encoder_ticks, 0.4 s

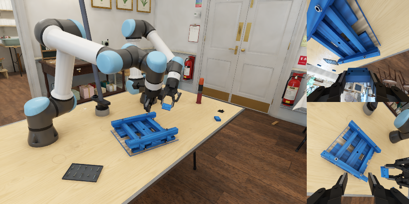R joints 14 18 82 82 66 -12, 528 -60 257, -39 32 -86, -28 85 45, 48. L joints 1 -6 133 147 54 -41, 483 135 197, 25 -60 -76, 78 59 -20, 50. Camera 1106 -685 624, -62 69 -38, 73 68 4
2210,2255,2983,2977,2795,1910,48,2062,1985,3563,3719,2660,1577,50

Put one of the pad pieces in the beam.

2211,2252,2994,2988,2791,1911,48,2149,2111,3558,4022,2547,1716,40
